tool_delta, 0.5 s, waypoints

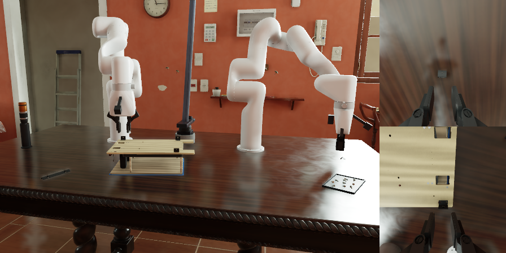R -271 250 1264, 0 100 0, -100 0 -1, 29. L 631 319 1268, 0 100 0, -42 0 -91, 32. Camera 386, 0 19 98, 100 -1 0

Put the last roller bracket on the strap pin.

R500500500500500500500 L501498538500500505500
